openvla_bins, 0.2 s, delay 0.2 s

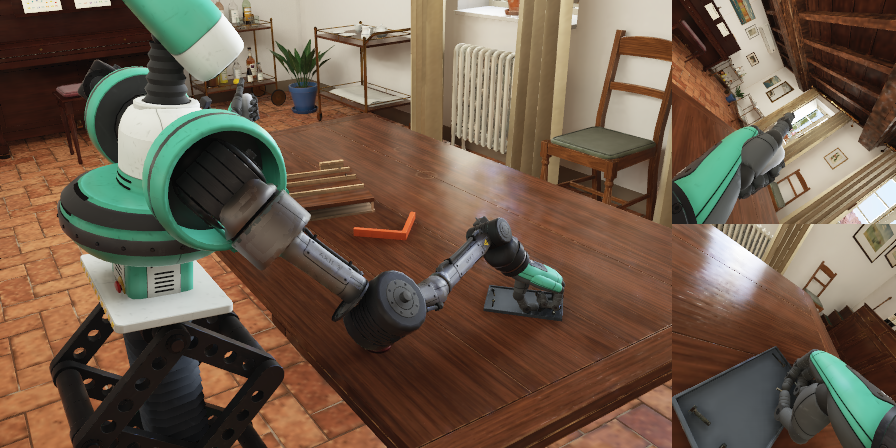R 399 175 1287, 11 90 42, 99 -14 5, 0, tips 18 40 105, 19 54 106, 7 44 69, -10 41 62, -22 40 56. L -200 -355 1848, 90 -40 18, 37 47 -80, 0, tips 69 -94 79, 21 -35 77, 5 -29 66, -11 -27 63, -26 -32 68. Base. Camera 706, -4 -91 -41

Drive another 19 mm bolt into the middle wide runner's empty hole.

128 128 128 128 128 128 0 128 128 128 128 128 128 128 128 128 128 128 128 128 128 128 128 128 128 128 128 128 0 128 128 128 128 128 128 128 128 128 128 128 128 128 128 128 128 128 128
